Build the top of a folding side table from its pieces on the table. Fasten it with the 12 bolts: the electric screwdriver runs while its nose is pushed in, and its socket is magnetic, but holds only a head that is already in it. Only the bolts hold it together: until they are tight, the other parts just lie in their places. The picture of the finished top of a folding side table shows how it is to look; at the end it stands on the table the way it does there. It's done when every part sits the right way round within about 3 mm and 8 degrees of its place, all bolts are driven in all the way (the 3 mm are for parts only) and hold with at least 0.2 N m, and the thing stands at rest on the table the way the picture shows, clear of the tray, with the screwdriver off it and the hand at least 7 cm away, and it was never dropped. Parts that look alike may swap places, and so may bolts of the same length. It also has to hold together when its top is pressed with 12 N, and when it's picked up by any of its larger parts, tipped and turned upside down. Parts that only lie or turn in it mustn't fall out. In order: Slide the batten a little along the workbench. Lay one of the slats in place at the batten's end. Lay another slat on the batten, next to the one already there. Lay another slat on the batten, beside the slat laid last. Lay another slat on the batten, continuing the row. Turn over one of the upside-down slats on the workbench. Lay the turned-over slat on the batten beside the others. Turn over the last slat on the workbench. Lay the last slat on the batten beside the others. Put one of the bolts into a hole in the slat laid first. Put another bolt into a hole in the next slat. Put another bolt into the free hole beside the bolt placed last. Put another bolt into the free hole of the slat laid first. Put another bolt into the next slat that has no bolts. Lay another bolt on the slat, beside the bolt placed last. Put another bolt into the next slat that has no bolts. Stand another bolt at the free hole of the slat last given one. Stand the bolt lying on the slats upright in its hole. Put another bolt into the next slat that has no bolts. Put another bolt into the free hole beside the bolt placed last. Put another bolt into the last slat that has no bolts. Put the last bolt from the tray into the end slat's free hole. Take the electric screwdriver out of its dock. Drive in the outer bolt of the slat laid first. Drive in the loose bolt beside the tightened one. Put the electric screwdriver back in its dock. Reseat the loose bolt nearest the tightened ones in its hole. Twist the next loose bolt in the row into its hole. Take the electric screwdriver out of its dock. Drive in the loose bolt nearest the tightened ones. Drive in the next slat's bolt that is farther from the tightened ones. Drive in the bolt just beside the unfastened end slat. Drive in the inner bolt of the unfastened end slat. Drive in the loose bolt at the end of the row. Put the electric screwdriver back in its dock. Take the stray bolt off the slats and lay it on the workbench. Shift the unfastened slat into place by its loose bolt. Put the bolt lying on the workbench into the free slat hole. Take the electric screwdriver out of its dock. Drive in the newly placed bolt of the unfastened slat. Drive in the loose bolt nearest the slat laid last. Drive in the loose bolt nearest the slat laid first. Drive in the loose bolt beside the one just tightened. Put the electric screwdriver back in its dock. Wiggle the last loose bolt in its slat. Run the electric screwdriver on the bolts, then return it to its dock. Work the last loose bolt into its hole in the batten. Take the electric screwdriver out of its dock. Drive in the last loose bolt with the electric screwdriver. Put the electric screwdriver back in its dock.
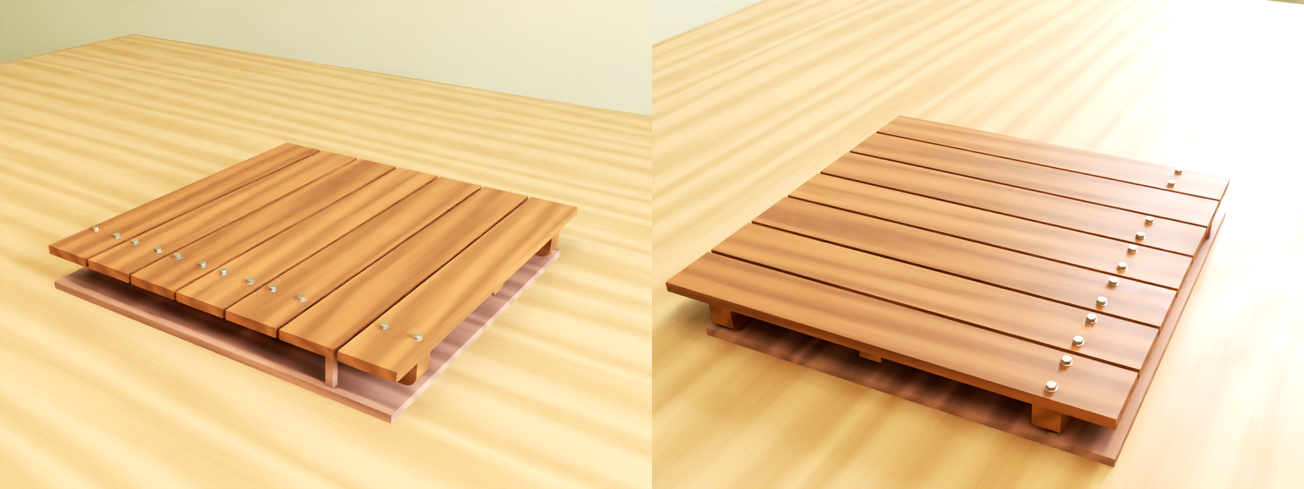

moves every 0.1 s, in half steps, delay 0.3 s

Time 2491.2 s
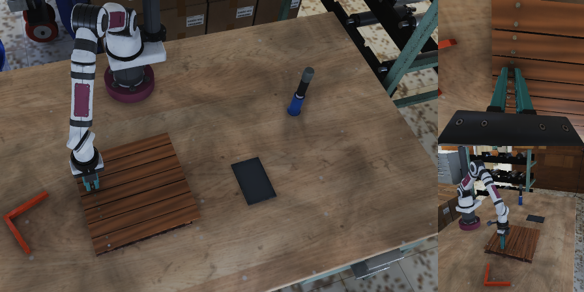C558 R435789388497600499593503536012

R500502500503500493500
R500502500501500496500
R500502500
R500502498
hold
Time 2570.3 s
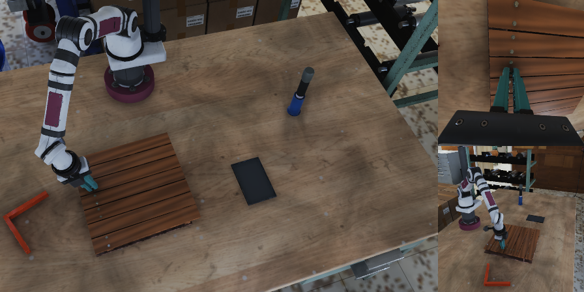C558 R435789388525596510590473535006

hold
hold
hold
hold
hold
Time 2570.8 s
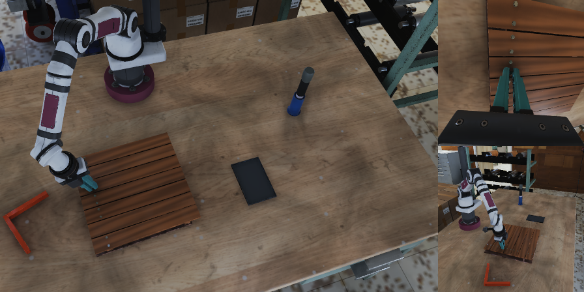C558 R435789388528595511589470534006

hold
R498510498
R498506498
R498504498
R498502498
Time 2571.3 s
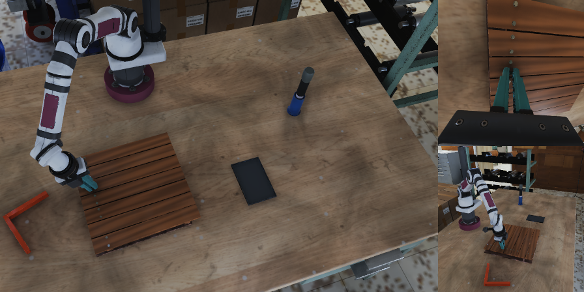C558 R435789388528595511589470534006

hold
hold
hold
hold
hold
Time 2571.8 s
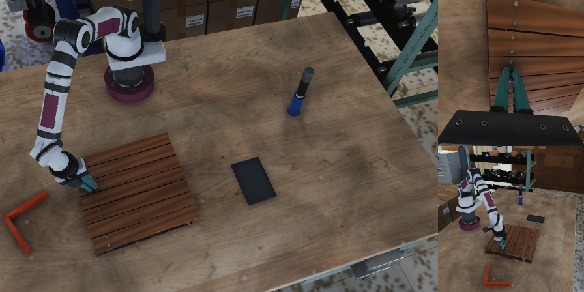C558 R435789388528595511589470534006

R498500498500500500514
R498500498500500500506
hold
hold
R498502500
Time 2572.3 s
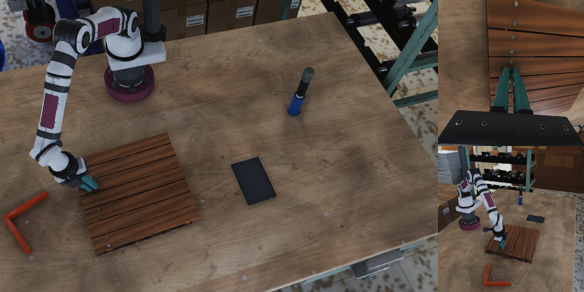C558 R435789388529595511589469534006

hold
hold
hold
hold
hold
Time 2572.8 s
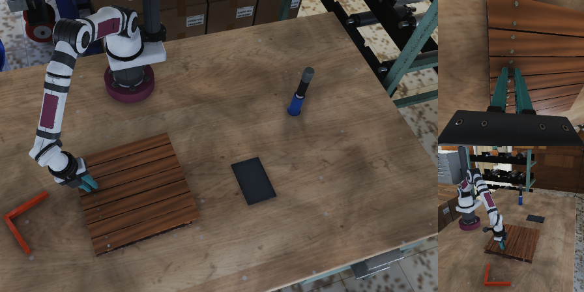C558 R435789388528595511589469534011

R500502500499500504500
R500500500496500509500
R500498500495500515500
R500500502493500519500
R500500500493500519500
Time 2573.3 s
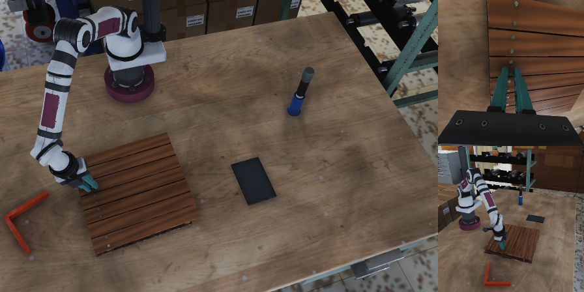C558 R435789388525596509590473535012

R500502500494500521500
R500502500493500518500
hold
hold
hold
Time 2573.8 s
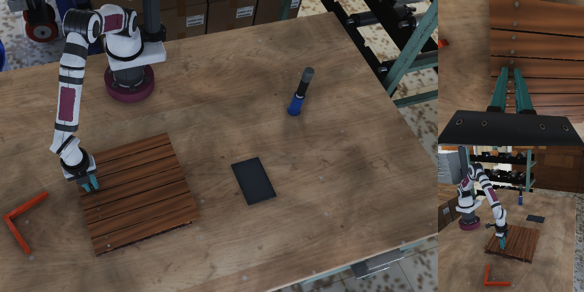C558 R434789388508600503593492535012

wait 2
R500500500500500502500
R500500500499500506500
R500502500497500507500
R500504500497500507500
hold
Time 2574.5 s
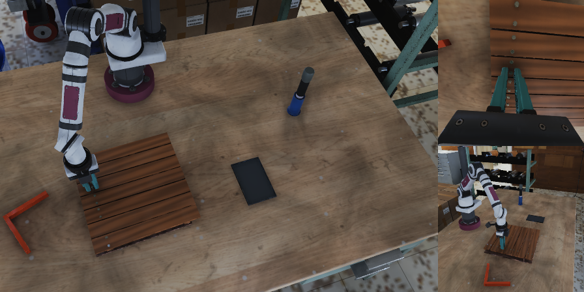C558 R434789388505600502593495536012

R500502500
hold
hold
hold
hold
hold
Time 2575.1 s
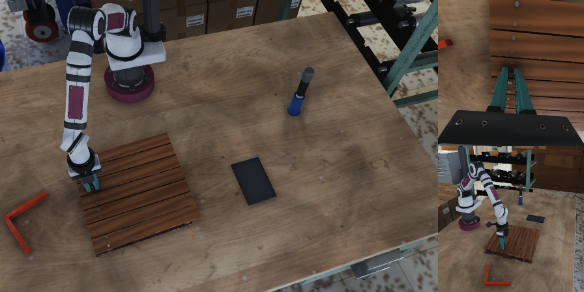C558 R434790388502600501593497536012

hold
R500500500500500500488
hold
hold
hold
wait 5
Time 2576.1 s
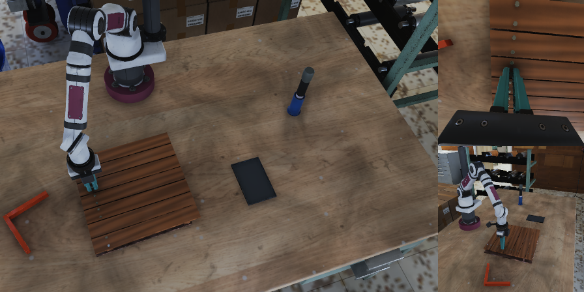C558 R434790388502600501593497536006

hold
hold
hold
hold
R500500500500498502500
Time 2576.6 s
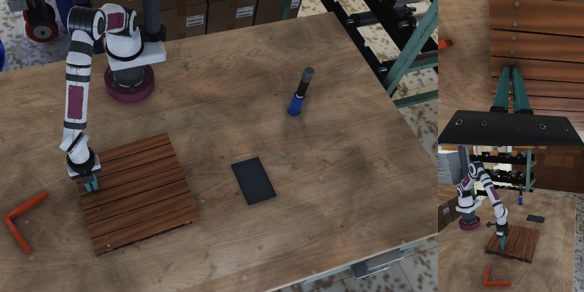C558 R434790388502600501593497535006

R500500500499498504500
R500500500499500504500
R500502500499500504500
R500502500497500507500
hold
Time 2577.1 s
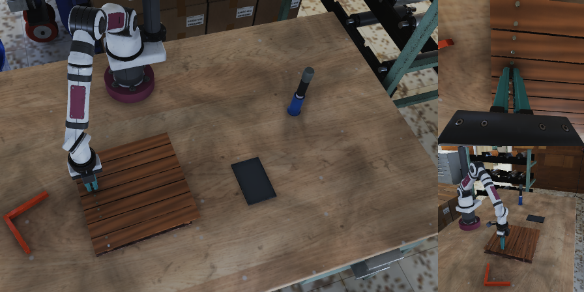C558 R434790388500600500593500536006

R502504500499500504500
R502504500497500507500
R502504500497500507500
R502506500499500506500
R502506500499500506500
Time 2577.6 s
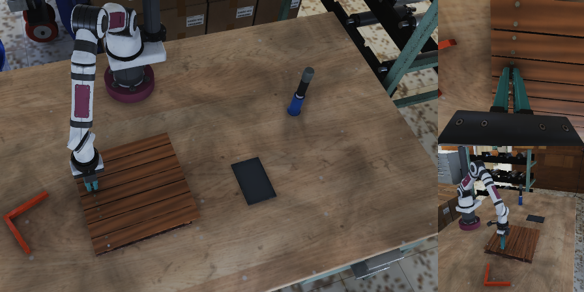C558 R434790388495600498593505536006

R502508500497500507500
R502508500497500505500
R502510500497500505500
R502510500497500507500
R502510500497500507500
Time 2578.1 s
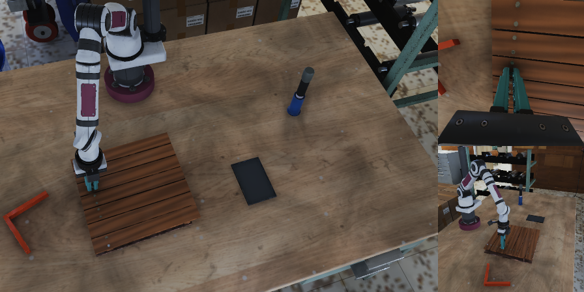C558 R434790388490599497593510536006

R502510500499500506500
R502510502499500506500
R502510502497500507500
R502510502497500507500
hold
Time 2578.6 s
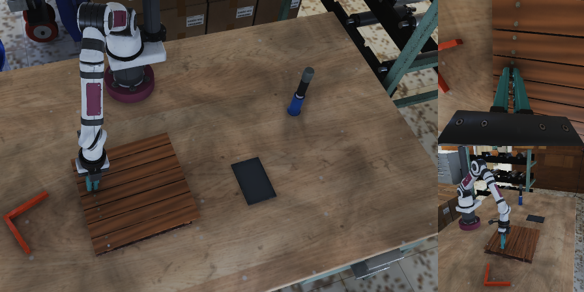C558 R434790388485599495592516535006

R502510502499500504500
R502510502499500506500
R502510502499498506500
R502510502499498504500
R502510502499500504500
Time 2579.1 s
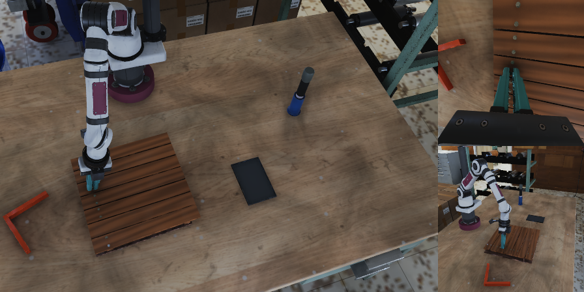C558 R434789388480598493591522535006

R502510502499500504500
hold
hold
hold
hold
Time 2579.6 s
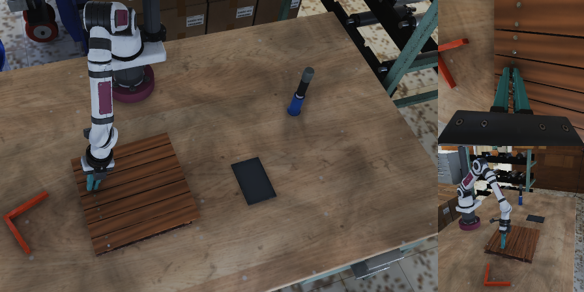C558 R434789387476597491590526535006

hold
hold
R502510502
R502508502
R502504502
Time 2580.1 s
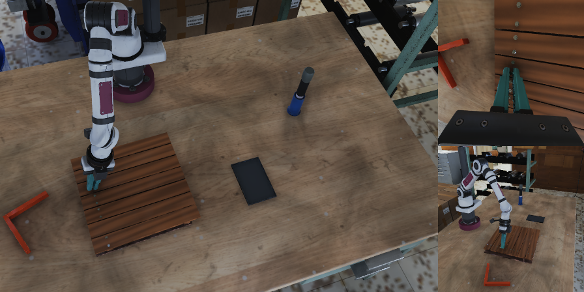C558 R434789387476597491590526535006

R502502502
hold
hold
hold
hold
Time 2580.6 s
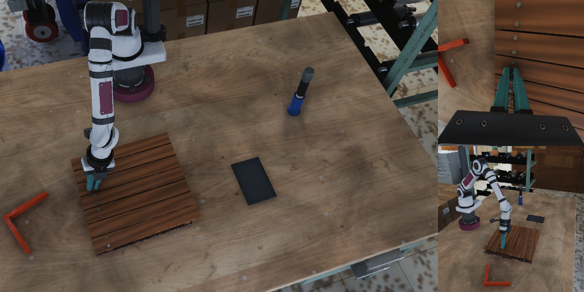C558 R434789388476597491590526535006

hold
R502502502500500498514
R502502502500500498506
hold
hold
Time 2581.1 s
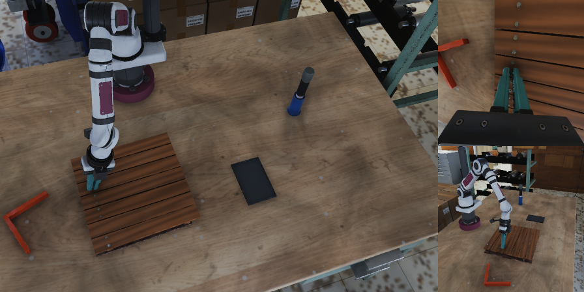C558 R434789387476597491590526535007

hold
hold
hold
hold
hold
